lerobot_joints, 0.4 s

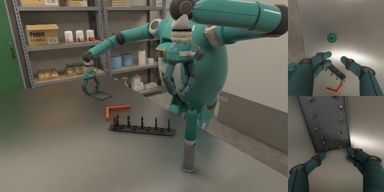R joints 46 74 -51 86 80 -73 12, 447 -452 780, 0 -1 -100, 99 15 0, 53, tips 0 -35 145, 12 35 147, -12 34 147. L joints 69 93 -47 100 -80 97 26, 424 433 1041, 0 0 -100, 100 0 0, 22, tips 0 20 145, 12 -19 147, -12 -18 146. Torso joints 474. Base. Camera 835 908 1259, -48 -80 -36, -86 52 -2
{"right_j1.pos": 46.1, "right_j2.pos": 74.4, "right_j3.pos": -50.9, "right_j4.pos": 86.1, "right_j5.pos": 79.8, "right_j6.pos": -72.6, "right_j7.pos": 12.2, "right_grip.pos": 42, "right_thumb_x.pos": 0.0, "right_thumb_y.pos": -35.5, "right_thumb_z.pos": 145.5, "right_index_x.pos": 11.5, "right_index_y.pos": 34.7, "right_index_z.pos": 146.5, "right_middle_x.pos": -11.5, "right_middle_y.pos": 34.4, "right_middle_z.pos": 146.7, "left_j1.pos": 69.2, "left_j2.pos": 93.0, "left_j3.pos": -47.0, "left_j4.pos": 99.5, "left_j5.pos": -79.6, "left_j6.pos": 96.5, "left_j7.pos": 26.2, "left_grip.pos": 17, "left_thumb_x.pos": 0.0, "left_thumb_y.pos": 20.3, "left_thumb_z.pos": 145.0, "left_index_x.pos": 11.5, "left_index_y.pos": -18.8, "left_index_z.pos": 146.6, "left_middle_x.pos": -11.5, "left_middle_y.pos": -18.4, "left_middle_z.pos": 146.2, "t1.pos": 474.4, "forward.pos": 0.0, "left.pos": 0.0, "turn_left.pos": 0.0}

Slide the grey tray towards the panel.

{"right_j1.pos": 46.0, "right_j2.pos": 74.2, "right_j3.pos": -51.0, "right_j4.pos": 85.9, "right_j5.pos": 80.2, "right_j6.pos": -72.7, "right_j7.pos": 11.7, "right_grip.pos": 43, "right_thumb_x.pos": 0.0, "right_thumb_y.pos": -37.4, "right_thumb_z.pos": 145.5, "right_index_x.pos": 11.5, "right_index_y.pos": 35.3, "right_index_z.pos": 146.7, "right_middle_x.pos": -11.5, "right_middle_y.pos": 34.1, "right_middle_z.pos": 146.8, "left_j1.pos": 69.2, "left_j2.pos": 93.0, "left_j3.pos": -47.0, "left_j4.pos": 99.5, "left_j5.pos": -79.6, "left_j6.pos": 96.5, "left_j7.pos": 26.1, "left_grip.pos": 17, "left_thumb_x.pos": 0.0, "left_thumb_y.pos": 19.5, "left_thumb_z.pos": 145.0, "left_index_x.pos": 11.5, "left_index_y.pos": -18.6, "left_index_z.pos": 146.5, "left_middle_x.pos": -11.5, "left_middle_y.pos": -18.5, "left_middle_z.pos": 146.2, "t1.pos": 474.1, "forward.pos": 0.1, "left.pos": -0.1, "turn_left.pos": 0.0}
